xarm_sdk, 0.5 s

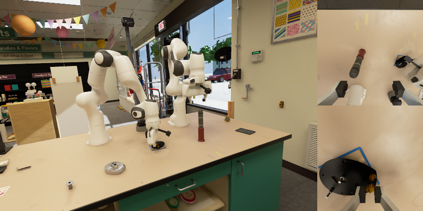R 413 -40 799, 2 2 -100, 82 -57 0, 15. L 510 230 1055, 0 0 -100, 0 -100 0, 80. Camera 1318 -375 1227, -91 38 -18, 40 91 -7
right.set_servo_cartesian([412.6, -39.9, 799.2, 179.7, -1.3, 55.4])
right.set_gripper_position(156)
left.set_servo_cartesian([509.8, 229.9, 1055.5, -180.0, 0.1, 0.1])
left.set_gripper_position(850)

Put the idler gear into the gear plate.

right.set_servo_cartesian([413.6, -41.2, 793.5, 179.9, -1.5, 65.7])
right.set_gripper_position(5)
left.set_servo_cartesian([509.8, 229.8, 1055.5, -180.0, 0.1, 0.1])
